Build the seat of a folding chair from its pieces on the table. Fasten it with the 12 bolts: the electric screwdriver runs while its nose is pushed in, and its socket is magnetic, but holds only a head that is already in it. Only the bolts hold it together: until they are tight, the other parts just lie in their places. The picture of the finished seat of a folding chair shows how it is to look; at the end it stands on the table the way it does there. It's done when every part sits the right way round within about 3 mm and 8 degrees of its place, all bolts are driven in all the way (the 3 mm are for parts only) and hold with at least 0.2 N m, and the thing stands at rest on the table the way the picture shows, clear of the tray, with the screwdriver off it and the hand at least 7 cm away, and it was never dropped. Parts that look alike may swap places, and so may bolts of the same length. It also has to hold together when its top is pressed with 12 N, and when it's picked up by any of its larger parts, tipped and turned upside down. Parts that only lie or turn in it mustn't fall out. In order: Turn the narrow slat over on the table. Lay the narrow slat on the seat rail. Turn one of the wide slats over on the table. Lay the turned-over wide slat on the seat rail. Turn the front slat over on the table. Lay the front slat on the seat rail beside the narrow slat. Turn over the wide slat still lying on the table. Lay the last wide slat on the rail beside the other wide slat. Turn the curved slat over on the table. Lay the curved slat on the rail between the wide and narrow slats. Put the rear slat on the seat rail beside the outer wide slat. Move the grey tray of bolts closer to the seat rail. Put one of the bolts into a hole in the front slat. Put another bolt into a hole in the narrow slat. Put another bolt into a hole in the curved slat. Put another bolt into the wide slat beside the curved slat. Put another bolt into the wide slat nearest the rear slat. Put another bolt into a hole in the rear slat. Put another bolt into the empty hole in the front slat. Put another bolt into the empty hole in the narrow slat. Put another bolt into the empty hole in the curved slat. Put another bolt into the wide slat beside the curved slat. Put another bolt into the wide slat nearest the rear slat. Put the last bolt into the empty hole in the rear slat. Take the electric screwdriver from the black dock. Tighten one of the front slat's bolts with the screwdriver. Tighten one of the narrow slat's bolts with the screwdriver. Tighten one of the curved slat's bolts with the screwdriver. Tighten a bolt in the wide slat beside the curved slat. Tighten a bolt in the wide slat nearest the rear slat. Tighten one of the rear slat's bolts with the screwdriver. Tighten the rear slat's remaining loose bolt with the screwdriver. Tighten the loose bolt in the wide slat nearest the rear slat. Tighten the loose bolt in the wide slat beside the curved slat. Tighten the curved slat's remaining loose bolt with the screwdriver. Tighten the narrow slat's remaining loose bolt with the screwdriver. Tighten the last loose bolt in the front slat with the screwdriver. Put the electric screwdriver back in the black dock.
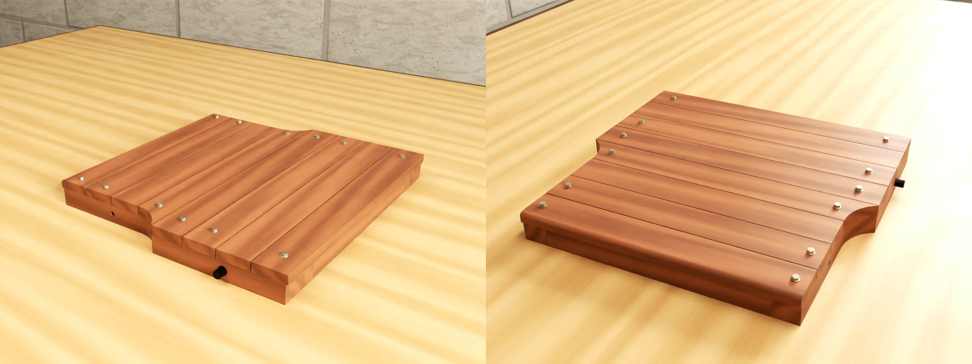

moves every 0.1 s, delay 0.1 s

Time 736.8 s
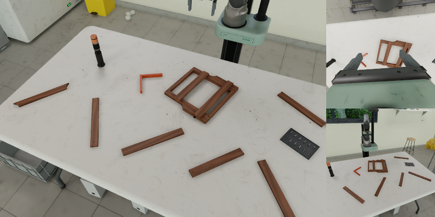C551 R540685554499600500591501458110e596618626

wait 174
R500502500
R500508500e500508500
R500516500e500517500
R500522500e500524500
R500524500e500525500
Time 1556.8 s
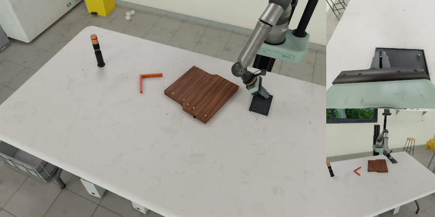C551 R630771488574565479472501404006e630666545

hold
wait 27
R500496500
R498491501500500501500
R493488505501500504500
R486487509502500507500
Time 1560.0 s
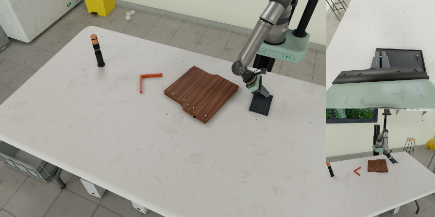C551 R630769488573565479472501404006e631665545

R476486514504500511500e512485509
R467486519505500515500
R464486522506500517500
R464486522506499518500
R464489521506499518500
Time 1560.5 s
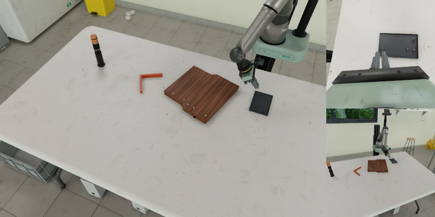C551 R613761498554583485472501404006e636656551

R463491520505500518500
R463492520505500517500
R463493521506500517500
R463494522506500518500
R464496522505500518500
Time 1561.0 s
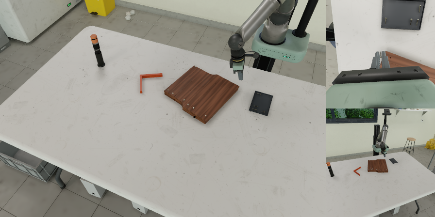C551 R595756508527596493472501404006e642650556

R464497522505500518500
R464497523506500518500
R464498522506500518500
R464500521505500517500e509503493
R463502521505500517500
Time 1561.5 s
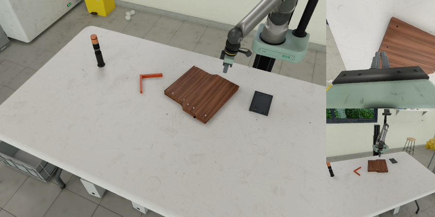C551 R572754521490599503472501404006e646648558

R463503521506500518500
R463504521506500518500
R464507520506500518500
R464509520505500517500
R467512518505500516500
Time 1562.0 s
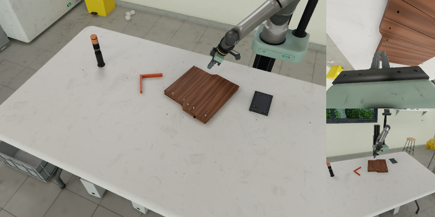C551 R552756532459590513472501404006e649653551

R478513512503500510500
R491513504501500505500
R498509502
hold
hold
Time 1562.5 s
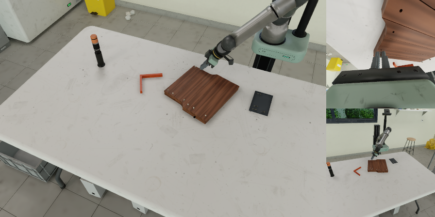C551 R544761537447584516471500404006e648660543

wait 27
R500500499
R500501499
R500502499
hold
R500502500
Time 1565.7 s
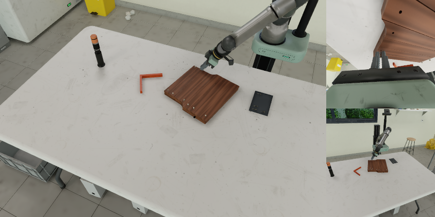C551 R544761536448584516471500404006e648660543

hold
R500501500
hold
R499501500
hold
R500502500
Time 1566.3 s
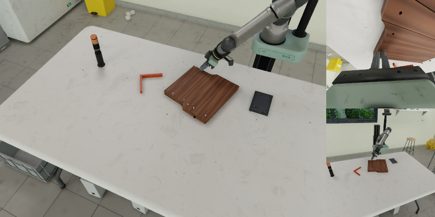C551 R544762536448584516471500404006e648661543

R501503500
R500503500
R500503500
hold
hold
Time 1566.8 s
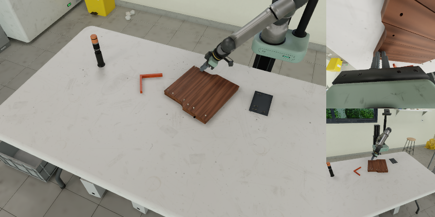C551 R544763536448584516471500404006e647661542

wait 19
R500500500500500500515
R500500500500500500506
hold
hold
hold
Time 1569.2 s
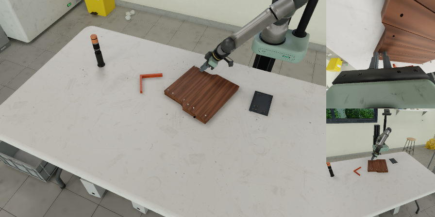C551 R544764536448584516471500404012e647661542

hold
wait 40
R500497500
R500493500
R502491497500497499500
R506491493500493497500
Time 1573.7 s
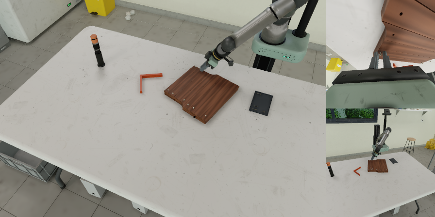C551 R544762536448584516471500404012e648661543

R511491490500489494500
R515493486499485492500
R516494485499483492500
R517494485500483492500
R517495485500483492500
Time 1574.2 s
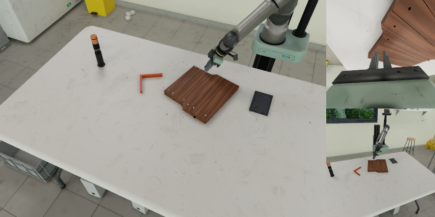C551 R550758530455589504494501400012e645651554

R516495484500483491500
R516495484501483491500
R517496485501483492500
R517498486502483492500
R517498486503483492500
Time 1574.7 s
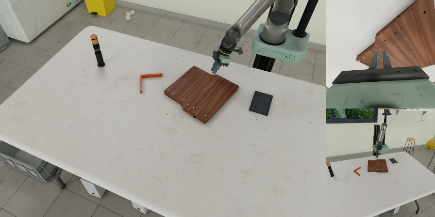C551 R559756522468595494523502403012e641646564

R517498485503483492500
R516498486503483492500
R516498487504483493500
R516498487505483493500
R516499487505483493500
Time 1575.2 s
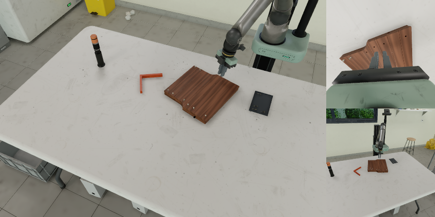C551 R569755514486599493557502418012e637646566

R515500488505483494500
R516500489506483494500
R516500489506483494500
R515500488506483495500
R516500488507483496500
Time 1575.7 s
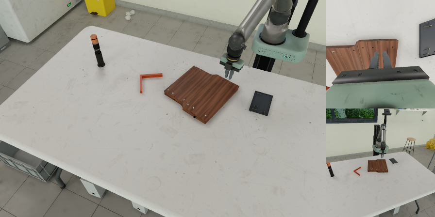C551 R577754508498600500578501438012e634649562

R516500488508483496500
R515501489508483496500
R515501489507483497500
R515501489507483498500
R514501489508483498500
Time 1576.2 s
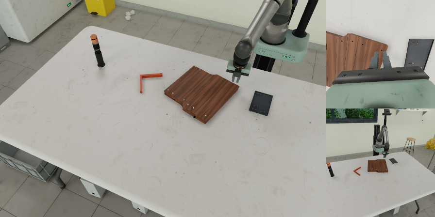C551 R587755501503599516595501470012e634654555

R514502490509483498500
R514501489508483499500
R514501488508483500500
R513501488508483501500
R513503489508483501500
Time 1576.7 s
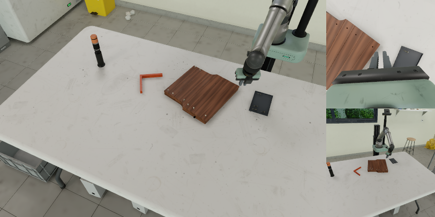C551 R595755495498595531600501503012e637660548

R512503489508483501500
R512504488508483502500
R513504487508483503500
R512504487508483503500
R511504487508483503500
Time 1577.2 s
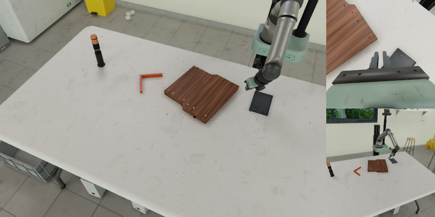C551 R602757488483589542594502535012e643666540

R511503488507483504500
R512503487507483505500
R512504486507483505500
R512505486506483505500
R511506487506483506500
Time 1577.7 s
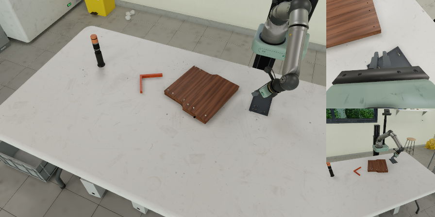C551 R609759481461580545577501564012e651671533

R511506486505483506500
R511506485505483506500
R512506485505483507500
R512507485504483507500
R510506487503485506500
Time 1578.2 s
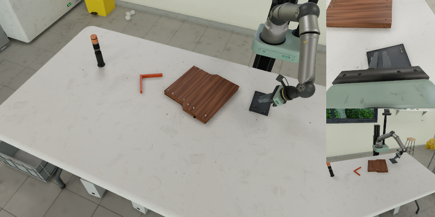C551 R614762474441571538555501584012e661675529

R507505491503490504500
R504504494502494502500
hold
hold
hold
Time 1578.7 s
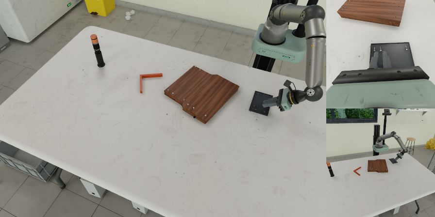C551 R619765469429565528537500593012e666677528

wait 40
R497503501
R491509504
R487512506
R488511506
R490509504
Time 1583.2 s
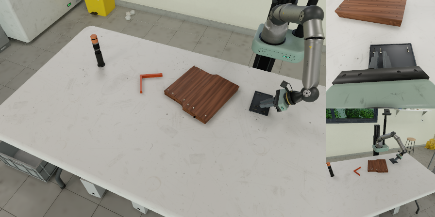C551 R615768471429565528537500593012e665678528

R492508504
R494506503500501500500
hold
hold
R500501500500500500488
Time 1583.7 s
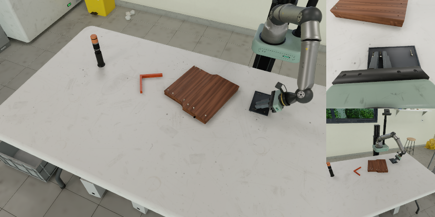C551 R611771472429565529538500593012e663679527

hold
hold
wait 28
R501500500
R501495500
R499490502499500499500
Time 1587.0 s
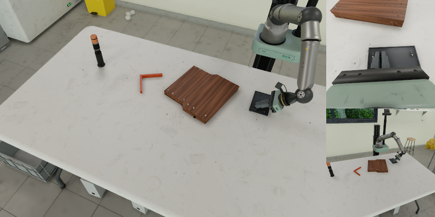C551 R611771472429564529538500593006e663679527

R494487507498500496500
R487486512496500492500
R481484518495500487500
R478484522494500484500
R476486523493500483500
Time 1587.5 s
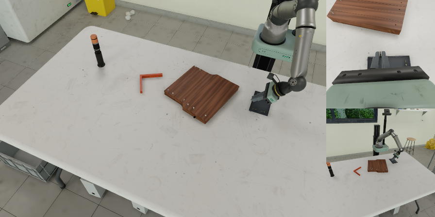C551 R606764477437574525537500593006e657668535

R476488522493500483500
R476490522493500483500
R476491523493500483500
R476492523493500483500
R477492523493500483500
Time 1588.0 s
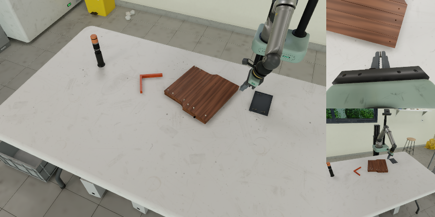C551 R592757491467594513538500593006e641654552

R477493523493500483500
R477495523493500483500
R476497523493500483500
R477497523493500484500
R477498523493501484500
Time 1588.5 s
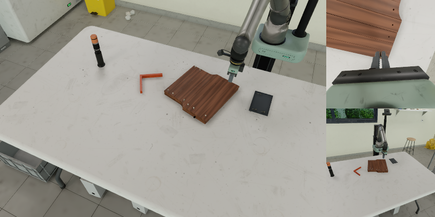C551 R580754502495600502538500593006e624651568

R478500522493501483500
R478502522493500483500
R477503523493500483500
R476505523493500483500
R476507523493500484500
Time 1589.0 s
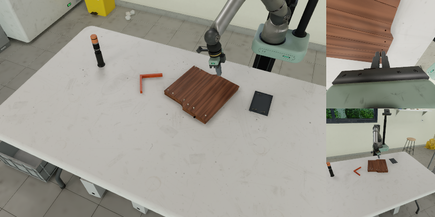C551 R568754514526596489539500592006e607657580

R477509521493500484500
R480511518494500487500
R489514510497500492500
R497511503499500497500
R499506501
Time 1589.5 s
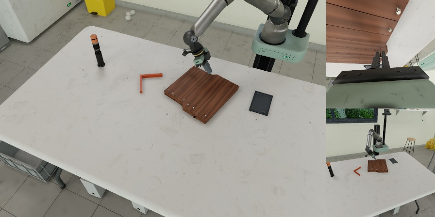C551 R557759524550584479539500592006e592671587

hold
hold
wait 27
R501501500
R501502500
R501503500
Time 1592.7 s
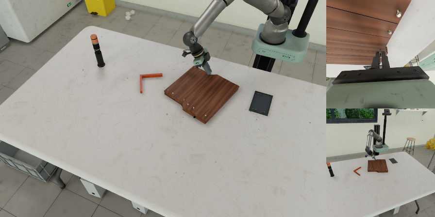C551 R557760525550584479539500592006e591671587

R500504500
R500503500
R500502500
R500502500
hold
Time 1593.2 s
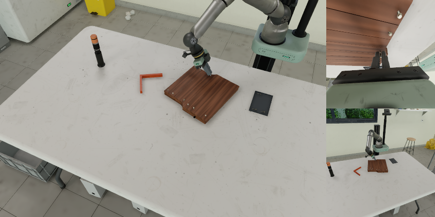C551 R557762525550584479539500592006e591672587

R501501500
hold
R501501500
R501503500
R500503500
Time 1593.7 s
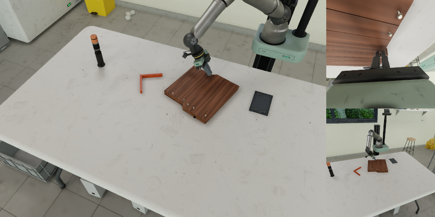C551 R557762525550584479539500592006e591672587

R500503500
R500503500
hold
hold
hold
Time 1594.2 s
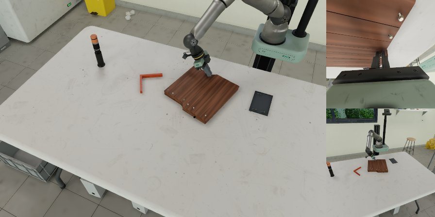C551 R557764524550584479539500592006e590673587

hold
hold
hold
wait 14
R500500500500500500514
R500500500500500500506
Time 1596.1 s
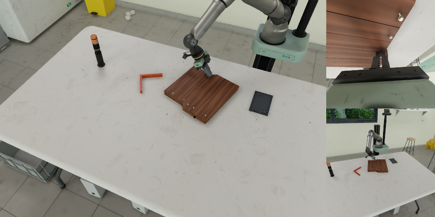C551 R557764525550584479539500592006e590673587

hold
hold
hold
hold
hold
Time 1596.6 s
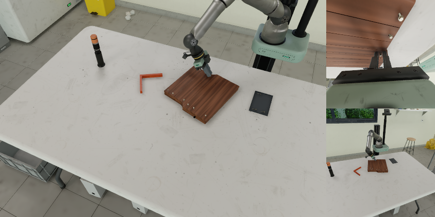C551 R557764525550584479539500592012e590673587

hold
hold
hold
hold
hold
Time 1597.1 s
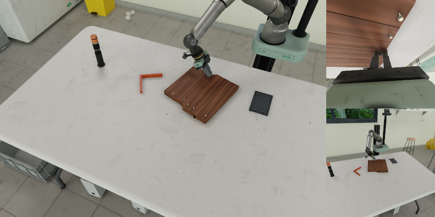C551 R557764525550584479539500592012e590673587

hold
hold
hold
hold
hold
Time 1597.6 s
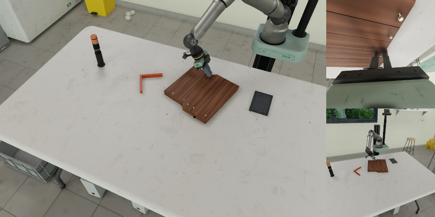C551 R557764525550584479539500592012e590673587

hold
hold
hold
hold
hold
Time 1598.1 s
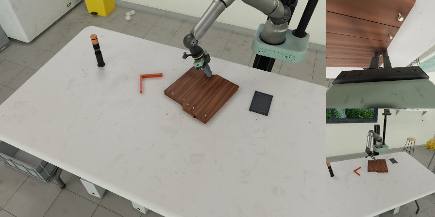C551 R557764525550584479539500592012e590673587

hold
hold
hold
hold
hold
